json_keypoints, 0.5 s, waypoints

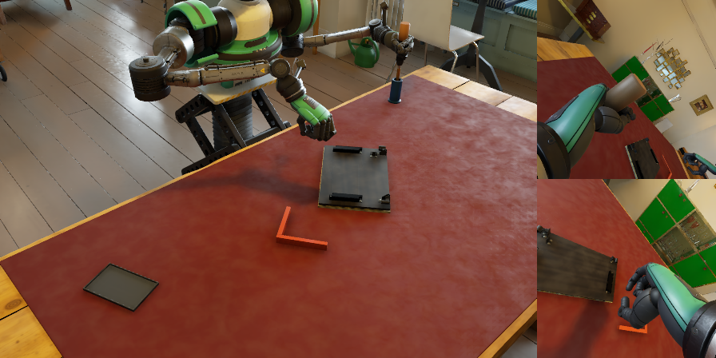R 532 -142 944, 0 0 -100, 92 39 0, 4, tips 18 33 107, 18 61 108, 7 44 74, -10 40 66, -21 39 60. L 345 451 992, 54 -84 0, -84 -54 0, 0, tips 15 -50 121, 23 -43 123, 5 -46 123, -9 -33 63, -21 -36 65. Base. Camera 1413 -1077 1720, -62 54 -58, 66 75 0
{"right": {"points": [531.5, -142.1, 1064.2, 520.5, -146.9, 944.2, 543.0, -137.4, 944.2], "thumb": [17.6, 33.0, 106.6], "index": [17.9, 61.2, 107.7], "middle": [6.6, 43.7, 74.1], "ring": [-9.9, 40.4, 65.7], "little": [-21.2, 39.2, 59.7]}, "left": {"points": [280.9, 552.4, 992.0, 336.9, 445.8, 992.0, 353.8, 456.5, 991.9], "thumb": [14.7, -49.5, 120.6], "index": [23.0, -43.4, 123.1], "middle": [5.1, -46.2, 123.3], "ring": [-9.2, -33.0, 63.2], "little": [-21.3, -36.2, 65.5]}, "base": [0.0, 0.0, 0.000]}

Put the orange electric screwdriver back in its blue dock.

{"right": {"points": [531.6, -142.5, 1064.4, 520.5, -147.1, 944.4, 542.7, -137.6, 944.5], "thumb": [17.6, 32.9, 106.7], "index": [18.2, 60.6, 108.0], "middle": [6.6, 43.8, 74.3], "ring": [-9.9, 40.5, 64.3], "little": [-20.7, 39.1, 58.2]}, "left": {"points": [281.7, 552.2, 945.0, 337.3, 445.4, 944.5, 354.2, 456.1, 944.7], "thumb": [8.5, -63.3, 112.8], "index": [18.3, -32.9, 117.5], "middle": [4.9, -34.3, 115.2], "ring": [-9.4, -37.3, 61.3], "little": [-20.8, -39.3, 58.6]}, "base": [0.0, 0.5, 0.000]}
